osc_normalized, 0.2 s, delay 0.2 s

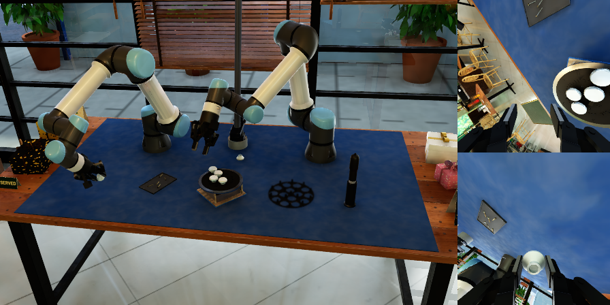R 542 -502 878, -63 16 -76, 27 -87 -41, 36. L 436 -74 981, 63 -19 -75, -56 56 -61, 53. Camera 2000 386 1867, -85 -19 -49, -19 98 -4

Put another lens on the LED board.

[0.003, 0.246, 0.068, 0.054, 0.214, -0.026, 0.54, 0.074, -0.034, 0.090, -0.013, -0.190, -0.110, -0.23]
